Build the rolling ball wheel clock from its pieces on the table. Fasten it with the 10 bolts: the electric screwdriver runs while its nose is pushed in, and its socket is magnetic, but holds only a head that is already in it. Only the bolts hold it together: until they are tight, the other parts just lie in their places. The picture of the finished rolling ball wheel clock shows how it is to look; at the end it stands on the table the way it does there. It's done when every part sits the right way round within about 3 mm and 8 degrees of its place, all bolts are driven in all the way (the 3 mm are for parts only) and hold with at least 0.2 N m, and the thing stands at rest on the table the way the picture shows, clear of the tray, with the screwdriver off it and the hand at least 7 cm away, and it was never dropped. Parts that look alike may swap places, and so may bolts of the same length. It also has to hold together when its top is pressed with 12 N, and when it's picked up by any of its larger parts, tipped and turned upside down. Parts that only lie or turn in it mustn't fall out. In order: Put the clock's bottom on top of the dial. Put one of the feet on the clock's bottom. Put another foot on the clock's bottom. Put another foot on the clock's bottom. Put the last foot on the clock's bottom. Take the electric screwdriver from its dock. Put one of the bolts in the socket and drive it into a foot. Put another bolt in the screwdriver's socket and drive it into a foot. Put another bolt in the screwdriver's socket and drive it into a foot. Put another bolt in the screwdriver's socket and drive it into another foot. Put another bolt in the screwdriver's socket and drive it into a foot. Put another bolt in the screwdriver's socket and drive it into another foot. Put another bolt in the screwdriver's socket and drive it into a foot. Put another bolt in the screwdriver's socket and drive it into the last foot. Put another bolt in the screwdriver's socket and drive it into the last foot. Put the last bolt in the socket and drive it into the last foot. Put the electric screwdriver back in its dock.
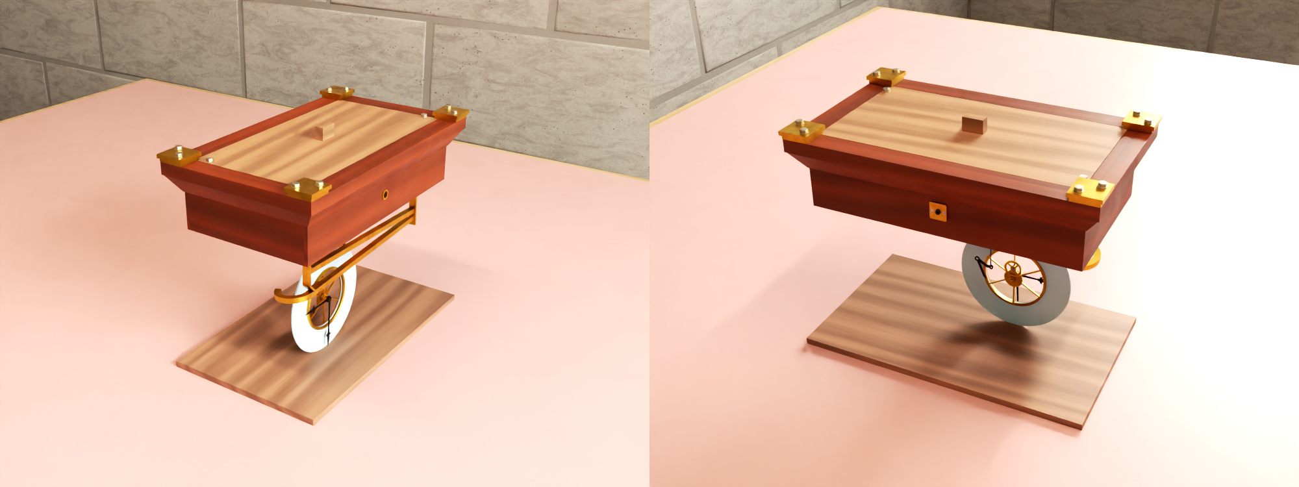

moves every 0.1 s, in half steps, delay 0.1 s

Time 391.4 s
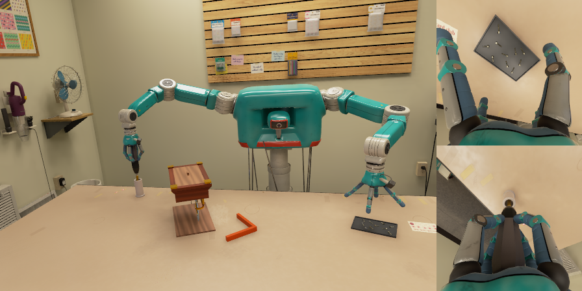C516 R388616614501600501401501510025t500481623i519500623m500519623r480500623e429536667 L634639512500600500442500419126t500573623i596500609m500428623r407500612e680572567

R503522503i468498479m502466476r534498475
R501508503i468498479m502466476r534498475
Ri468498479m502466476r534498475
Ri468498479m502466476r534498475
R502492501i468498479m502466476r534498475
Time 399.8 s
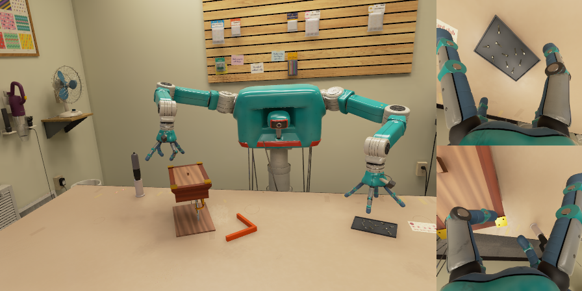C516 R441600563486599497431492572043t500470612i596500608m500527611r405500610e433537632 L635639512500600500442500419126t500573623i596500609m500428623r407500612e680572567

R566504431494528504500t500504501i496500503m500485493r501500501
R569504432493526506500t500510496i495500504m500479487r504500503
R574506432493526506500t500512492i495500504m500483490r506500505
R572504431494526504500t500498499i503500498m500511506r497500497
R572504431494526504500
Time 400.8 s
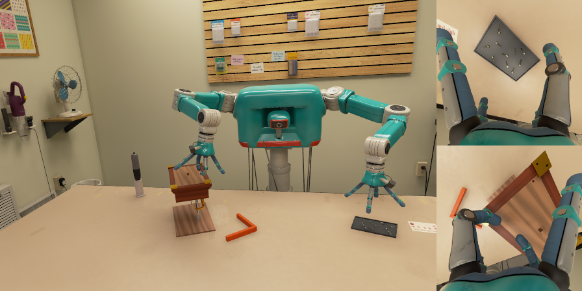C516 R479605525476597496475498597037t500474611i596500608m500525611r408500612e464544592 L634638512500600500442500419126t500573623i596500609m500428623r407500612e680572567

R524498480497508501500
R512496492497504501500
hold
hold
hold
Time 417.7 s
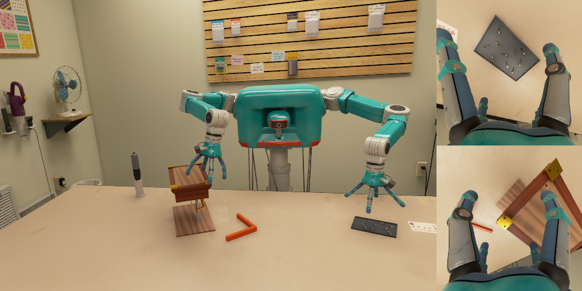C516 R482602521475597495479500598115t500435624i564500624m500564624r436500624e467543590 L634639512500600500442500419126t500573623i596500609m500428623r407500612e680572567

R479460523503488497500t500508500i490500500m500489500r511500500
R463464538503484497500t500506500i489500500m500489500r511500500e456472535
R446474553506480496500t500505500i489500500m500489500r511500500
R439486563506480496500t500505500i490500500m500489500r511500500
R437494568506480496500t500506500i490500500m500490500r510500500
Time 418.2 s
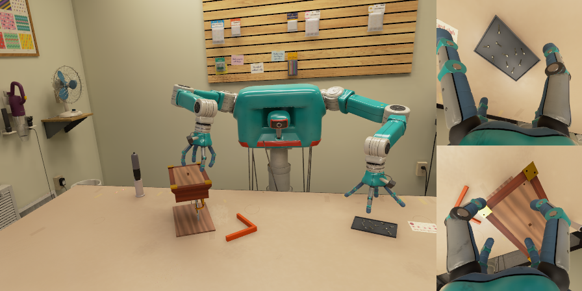C516 R470595532479598495463496593090t500446624i549500624m500549623r451500623e453537601 L634638512500600500442500419126t500573623i596500609m500428623r407500612e680572567

R434498569507480494500t500508500i496500500m500495500r505500500
R432500570505480493500t500509500i496500500m500496500r504500500
R431500572504480495500t500505500i500500499m500499500r501500500
R431496572504480495500t500499500i493500499m500493499r507500499
R432494570504480495500t500502500i490500499m500491499r509500499
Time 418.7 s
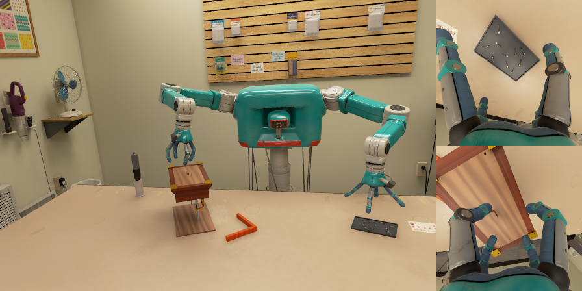C516 R451596551484599496445494584074t500454624i543500623m500542623r458500623e437536622 L634638512500600500442500419126t500573623i596500609m500428623r407500612e680572567

R432494570504480495500t500502499
R429494571504480495500t500504499
R429494571504480495500t500503500i505500501m500505501r495500501
R427496575504480495500
R429496576504480495500i506500500
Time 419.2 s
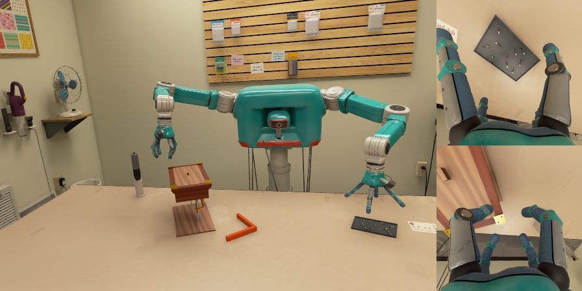C516 R431595570490599498430494571067t500458623i539500623m500539623r461500623e430536644 L634639512500600500442500419126t500573623i596500609m500428623r407500612e680572567

R428496573503480497500m500503500r497500500
R426496574503480497500
R427496575502480495500
R427496575502480495500
R429498576502480495500
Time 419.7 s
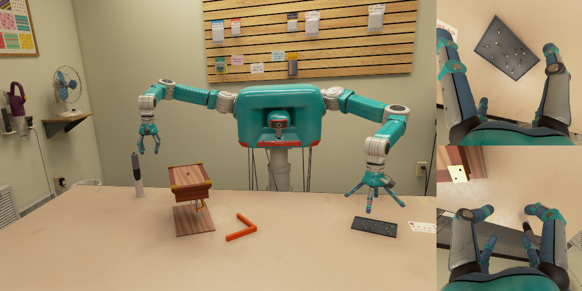C516 R411595591494600498417496556070t500458623i541500623m500541623r459500623e429534662 L634639512500600500442500419126t500573623i596500609m500428623r407500612e680572567

R432500575502478495500
R432500570502478496500
R432496566502480496500
R442494557502482496500
R456496546502486496500
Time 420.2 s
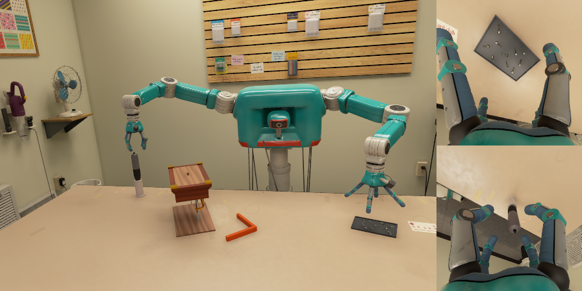C516 R393595609499600499408499539070t500458623i541500623m500541623r458500623e431533671 L634639512500600500442500419126t500573623i596500609m500428623r407500612e680572567

R471500531501490498500
R483502519
R494500508500498500500
hold
hold
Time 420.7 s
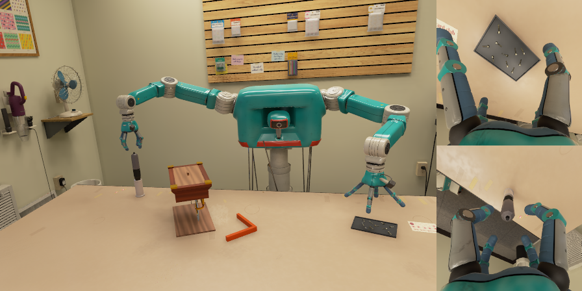C516 R388596613500600500406500535070t500458623i541500623m500541623r458500623e431533671 L634639512500600500442500419126t500573623i596500609m500428623r407500612e680572567

hold
hold
hold
hold
hold
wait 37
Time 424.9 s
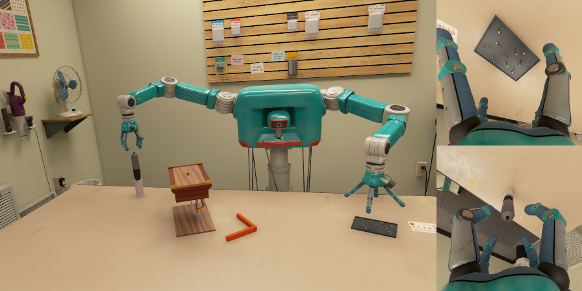C516 R388596613500600500406500535070t500458623i541500623m500541623r458500623e431533671 L634639512500600500442500419126t500573623i596500609m500428623r407500612e680572567

hold
hold
hold
hold
hold
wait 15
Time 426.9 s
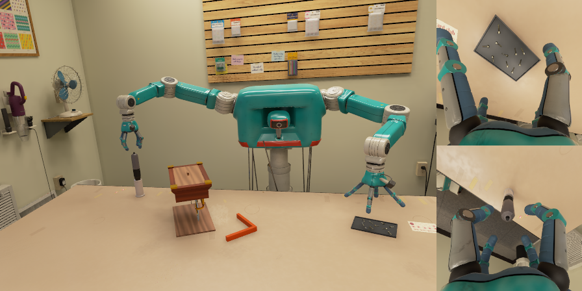C516 R388596613500600500406500535070t500458623i541500623m500541623r458500623e431533671 L634639512500600500442500419126t500573623i596500609m500428623r407500612e680572567

hold
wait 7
R500502504500498500500
R500510504500494500500
R500524504500490500500
R502540505500484500500
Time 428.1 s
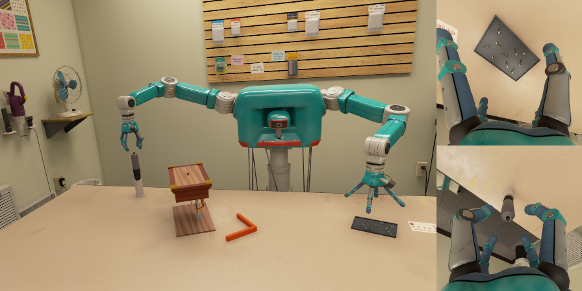C516 R388598614500600500405500532070t500458623i541500623m500541623r458500623e431533671 L634639512500600500442500419126t500573623i596500609m500428623r407500612e680572567

R502550505500480500500
R501558503500478500500
R501558503500478500500
R501554503500482500500
R500546500500488500500
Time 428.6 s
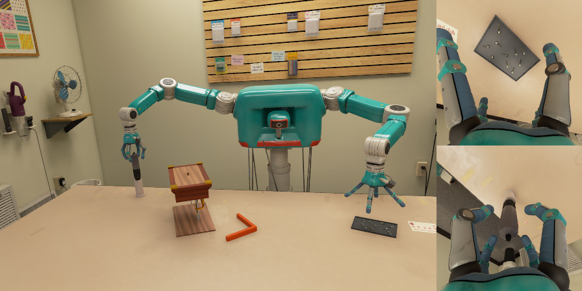C516 R389614615500600500401500513070t500458623i541500623m500541623r458500623e430536668 L634639512500600500442500419126t500573623i596500609m500428623r407500612e680572567

R499534502500492500500
R501524503
R501514503
R501506503
hold
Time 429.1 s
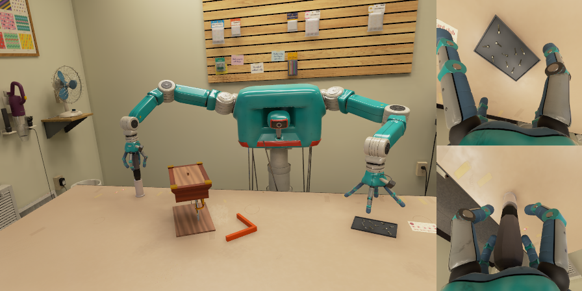C516 R389622615500600500400500508070t500458623i541500623m500541623r458500623e429537666 L634639512500600500442500419126t500573623i596500609m500428623r407500612e680572567

hold
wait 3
R499496502t500501500i499500500m500499500r501500500
R499498502t500509500i491500500m500491500r509500500
R499500502t500512500i488500500m500488500r512500500
R502502501t500502499i498500500m500497499r503500499
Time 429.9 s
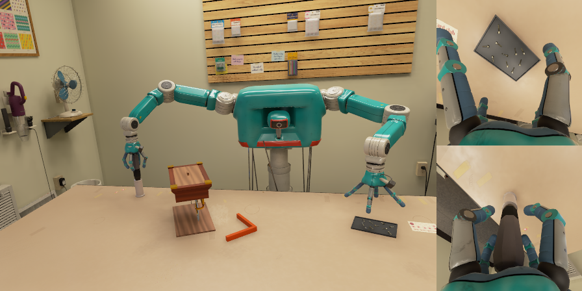C516 R388623615500600500400500508057t500465624i536500623m500536624r464500624e429538666 L634639512500600500442500419126t500573623i596500609m500428623r407500612e680572567

R502502501t500505499i492500499m500492498r508500498
R502502501t500506498i492500498m500492498r508500498
R500502500t500507499
R502504501
R499498502t500503500i496500500m500496500r504500500
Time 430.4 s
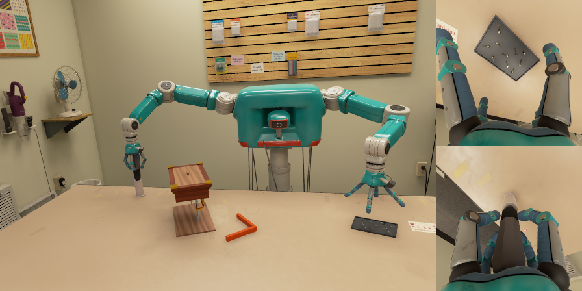C516 R389624614500600500400500508041t500472622i526500621m500526622r474500622e429538665 L635639512500600500442500419126t500573623i596500609m500428623r407500612e680572567

Rt500503500i497500500m500497500r503500500
R499498502i497500500m500497500r503500500
Rt500502500i497500500r503500500
Ri498500500
hold
Rt500495502i507500502m500506502r493500502
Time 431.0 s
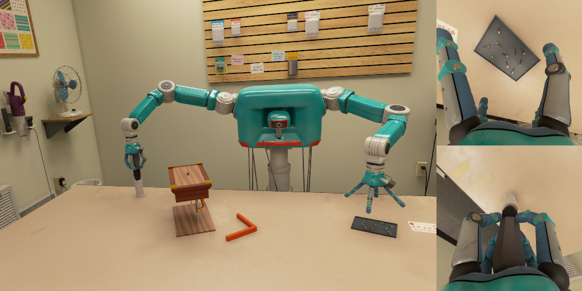C516 R389624615500600500400500508034t500476622i523500621m500523621r478500622e429538666 L634639512500600500442500419126t500573623i596500609m500428623r407500612e680572567

Rt500495501i508500502
hold
Ri503500500r497500500
hold
Rm500501500
Rt500501500i499500500m500498500r502500500
Rt500510500i490500500m500489500r510500500
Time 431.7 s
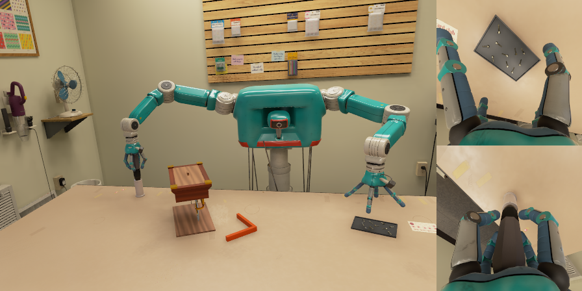C516 R389624615500600500400500508044t500471623i530500623m500529623r471500623e429538666 L635639512500600500442500419126t500573623i596500609m500428623r407500612e680572567

Rt500511500i489500500m500487500r512500500
Rt500512500i488500500m500488500r512500500
Rt500502500i495500500m500493499r506500500
Rt500503498i496500498m500494497r504500498
Rt500513493i482500490m500479488r517500490
Rt500521488i471500482m500469480r528500482
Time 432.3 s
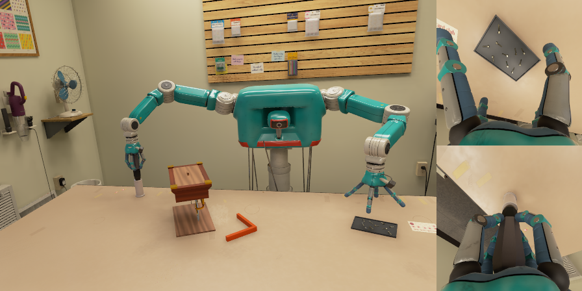C516 R389623615500600500400500508028t500479623i522500624m500520624r480500624e429538666 L635639512500600500442500419126t500573623i596500609m500428623r407500612e680572567

R502498501t500525484i466500476m500464474r533500476
Rt500525485i466500477
hold
R501492503
R499488502
R499476502
R502464501
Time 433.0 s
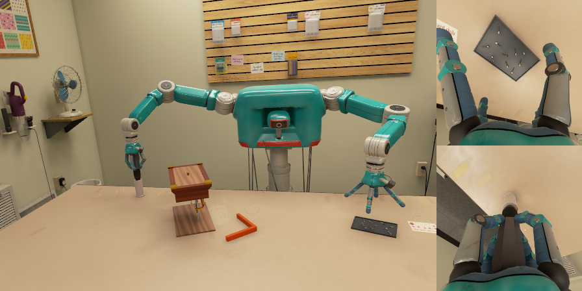C516 R389623615501600501400500508025t500480622i520500622m500519623r482500622e429537666 L634639512500600500442500419126t500573623i596500609m500428623r407500612e680572567

R502446501
R501434503
R502426505
R498420505
R493424510
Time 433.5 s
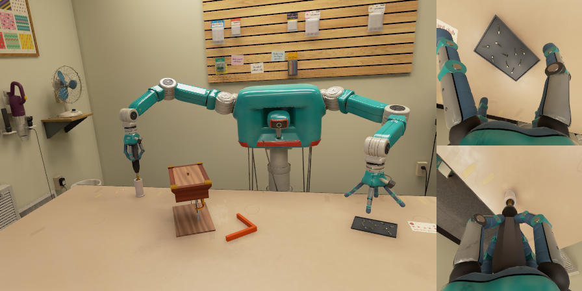C516 R389608615500600500400500508025t500480622i520500622m500519623r482500622e431533671 L634639512500600500442500419126t500573623i596500609m500428623r407500612e680572567

R491436516
R489454515
R489470515
R494482508
R498490504
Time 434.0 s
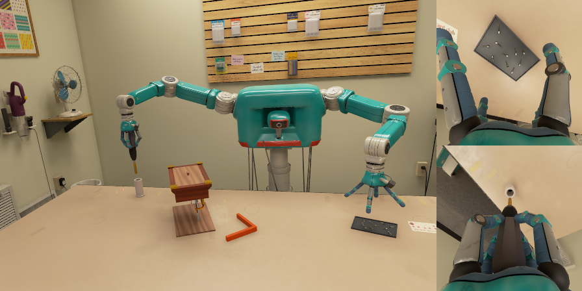C516 R386595619500600500400500508025t500480622i520500622m500519623r482500622e432532674 L634639512500600500442500419126t500573623i596500609m500428623r407500612e680572567

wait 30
Rm501464474
Rm501464474
Rm501464474
hold
Lt500499500
Rm501464474 L501506503500496500500t500490500m500509500
Rm501464474 L503518503500490500500t500487500m500512500
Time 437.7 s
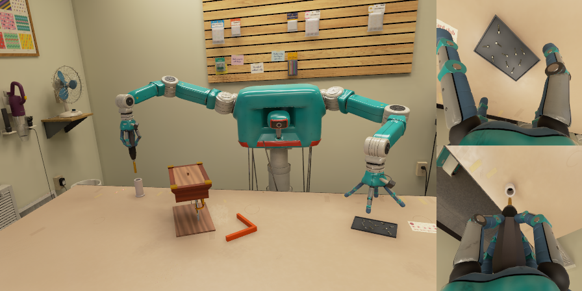C516 R386595619500600500400500508025t500480622i520500622m500519623r482500622e432532674 L634639512500600500442500418126t500571623i596500609m500429624r407500612e680572567

Rm501464474 L508532501500484500500t500488500
Rm501464474 L511544500500478500500t500491500m500510499
Rm501464474 L508544501500478500500t500494500m500510499
Rm501464474 L505534502500482500500t500495500m500511500
Rm501464474 L503520503500488500500t500495500m500512500
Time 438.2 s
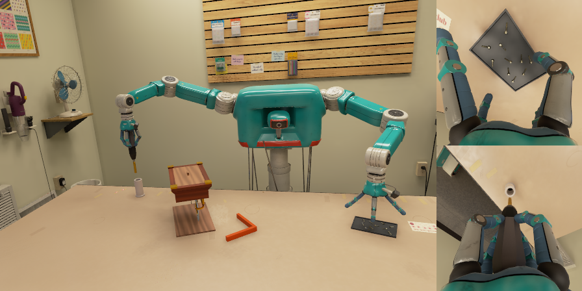C516 R386595619500600500400500508025t500480622i520500622m500519623r482500622e432532674 L636650512500600500458500409095t500555623i596500609m500447623r407500612e679578568

Rm501464474 Lt500494500m500512498
Rm501464474 Lt500493500m500512495
Rm501464474 Lt500492500m500512492
Rm501464474 Lt500492499m500513490
Rm501464474 Lt500492497m500512492
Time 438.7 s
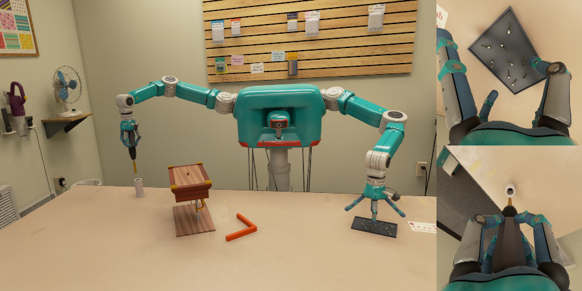C516 R386595619500600500400500508025t500480622i520500622m500519623r482500622e432532674 L636651512500600500460500408066t500545623i596500609m500466616r407500612e679579568

Rm501464474 Lt500492494m500511495
Rm501464474 Lt500490491m500510498
Rm501464474 Lt500488491m500513500
Rm501464474 Lt500489493m500512500
Rm501464474 Lt500492497m500511500
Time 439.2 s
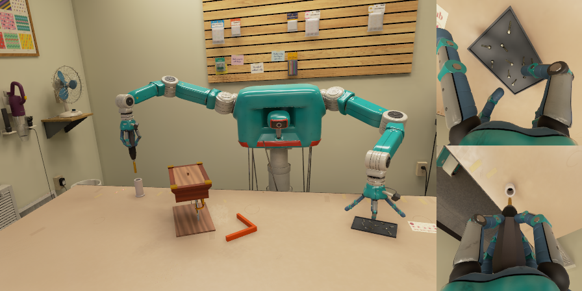C516 R386595619500600500400500508025t500480622i520500622m500519623r482500622e432532674 L636651512500600500460500408034t500529612i596500609m500482612r407500612e679579568

Rm501464474 Lt500494499m500506500
Rm501464474 Lt500495500m500504500
Rm501464474 Lt500495500
Rm501464474 Lt500489500
Rm501464474 Lt500498499m500503498
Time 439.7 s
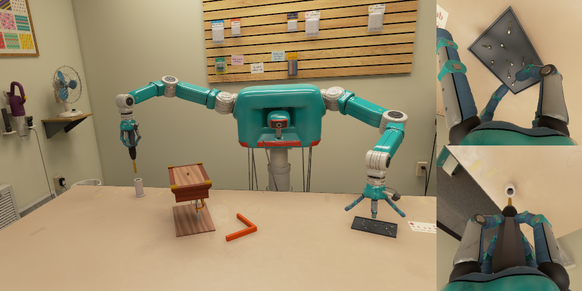C516 R386595619500600500400500508025t500480622i520500622m500519623r482500622e432532674 L636651512500600500460500408018t500520612i596500609m500489612r407500611e679579568

Rm501464474 Lt500496497i498500501m500507495r498500499
Rm501464474 Lt500494495i496500504m500512491r501500501
Rm501464474 Lt500491495i493500506m500512491r504500503
Rm501464474 Li494500505r506500504
Rm501464474 Lt500497499i494500504m500502499r506500504
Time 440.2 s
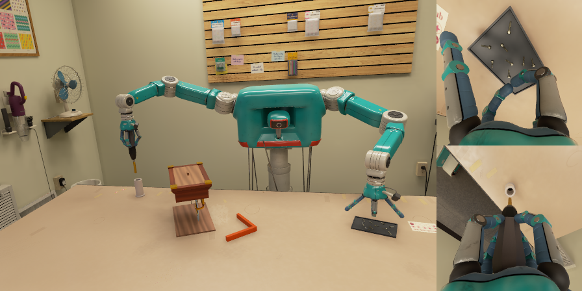C516 R386595619500600500400500508025t500480622i520500622m500519623r482500622e432532674 L636651512500600500460500408000t500511607i590500614m500500604r410500614e679579568

Rm501464474 Lt500500504i504500497m500489508r494500495
Rm501464474 Li505500496
Rm501464474 Li507500494
Rm501464474 Li504500496
Rm501464474r532499478 L503500499t500500501
